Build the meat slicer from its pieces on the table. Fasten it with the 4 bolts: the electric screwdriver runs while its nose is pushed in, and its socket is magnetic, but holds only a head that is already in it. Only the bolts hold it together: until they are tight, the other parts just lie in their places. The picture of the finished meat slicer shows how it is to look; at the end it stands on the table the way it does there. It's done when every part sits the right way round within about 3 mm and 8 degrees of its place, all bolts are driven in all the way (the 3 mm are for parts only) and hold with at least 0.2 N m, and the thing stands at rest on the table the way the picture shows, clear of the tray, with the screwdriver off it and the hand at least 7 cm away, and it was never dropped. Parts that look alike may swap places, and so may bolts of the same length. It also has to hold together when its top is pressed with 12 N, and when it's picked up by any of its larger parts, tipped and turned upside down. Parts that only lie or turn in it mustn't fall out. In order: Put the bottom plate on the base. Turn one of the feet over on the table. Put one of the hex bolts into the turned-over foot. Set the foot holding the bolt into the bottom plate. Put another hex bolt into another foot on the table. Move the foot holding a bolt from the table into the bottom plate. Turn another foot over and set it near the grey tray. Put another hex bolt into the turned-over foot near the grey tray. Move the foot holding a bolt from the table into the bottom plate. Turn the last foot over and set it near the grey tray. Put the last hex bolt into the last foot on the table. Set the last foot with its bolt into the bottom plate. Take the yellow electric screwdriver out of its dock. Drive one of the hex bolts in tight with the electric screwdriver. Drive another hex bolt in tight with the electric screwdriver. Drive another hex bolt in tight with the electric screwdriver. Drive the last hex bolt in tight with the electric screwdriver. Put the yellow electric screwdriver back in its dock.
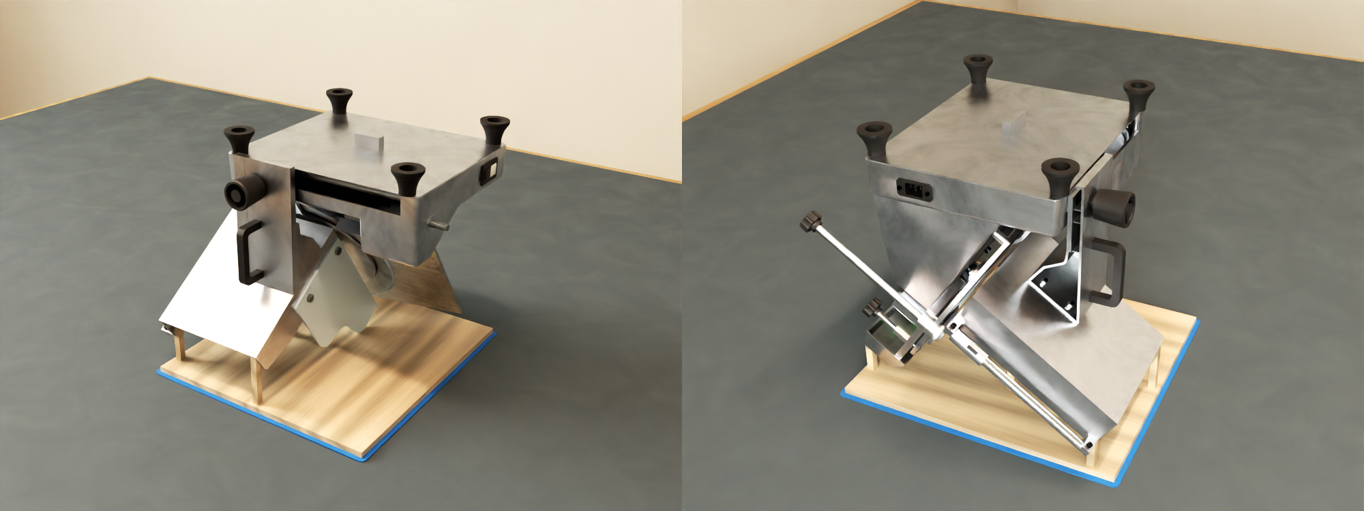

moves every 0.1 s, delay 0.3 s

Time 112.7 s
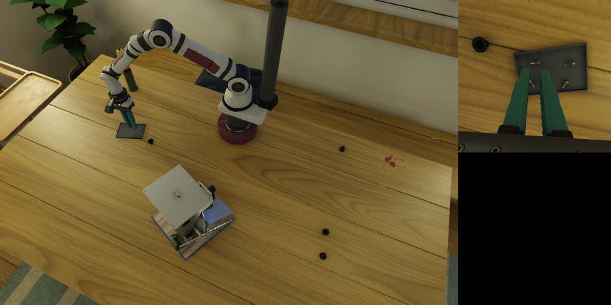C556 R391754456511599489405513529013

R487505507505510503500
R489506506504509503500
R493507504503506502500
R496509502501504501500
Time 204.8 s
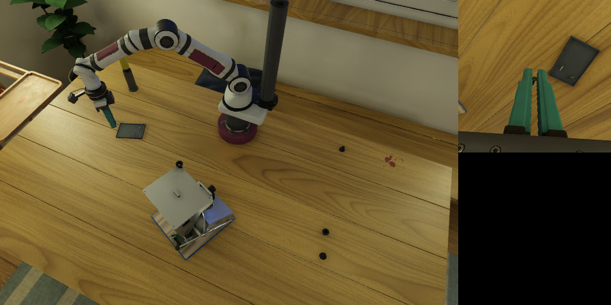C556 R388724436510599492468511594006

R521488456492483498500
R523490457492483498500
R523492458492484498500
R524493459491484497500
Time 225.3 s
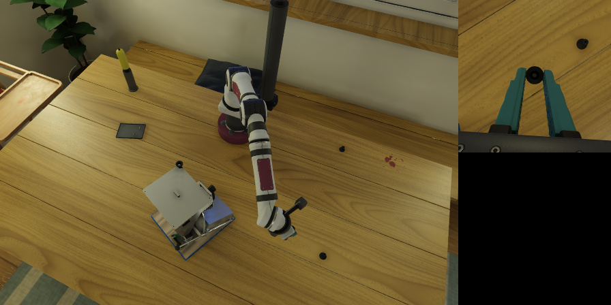C556 R544737334534592519549500413023

R455481507502495501500
R455482509502496501500
R456481510502497500500
R457480511502497500500
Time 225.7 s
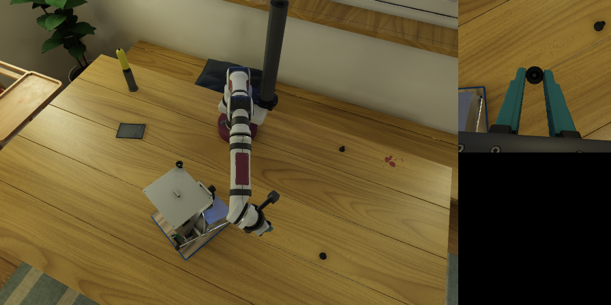C556 R525728335532592521555500417023

R457480512502498500500
R457480513501499499500
R459482514501499499500
R463484515501500499500
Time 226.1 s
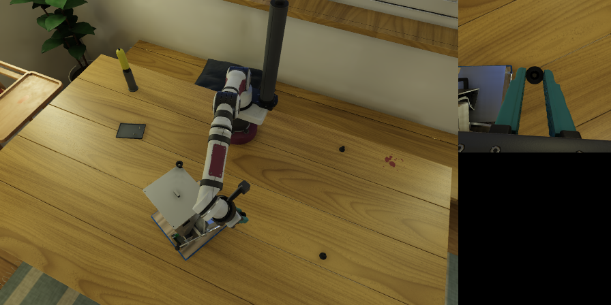C556 R506719339531592524559501420023

R469488514501500499500
R475492512501500499500
R482497509500501499500
R488502506500501499500
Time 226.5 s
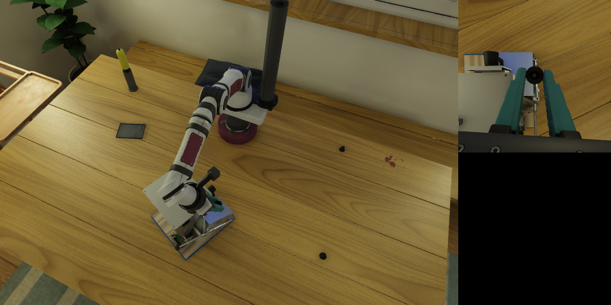C556 R488711344533591525560500420023

R493504503
hold
hold
R500500500
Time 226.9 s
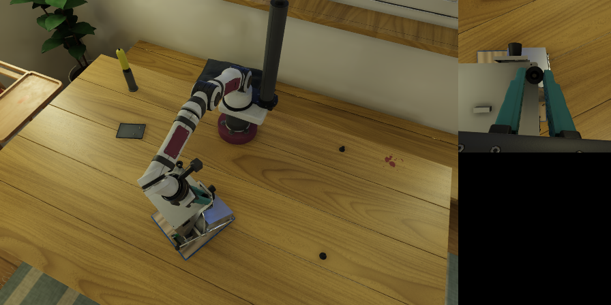C556 R479709348535590524559499419023

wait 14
R501500501
R505501504
R508502506
R508502506
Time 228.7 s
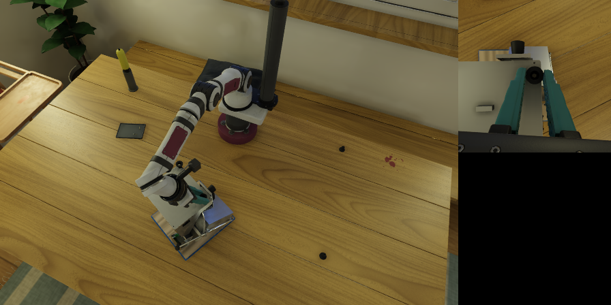C556 R479710349535590525559499419023

R506502506
R504502504
R503501502
hold
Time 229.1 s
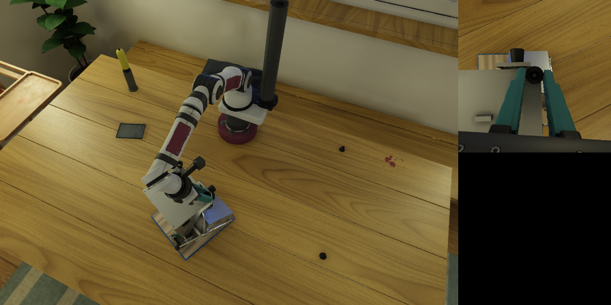C556 R482711351535590525559499419023

hold
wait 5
R500503500
R500505500
R500505500
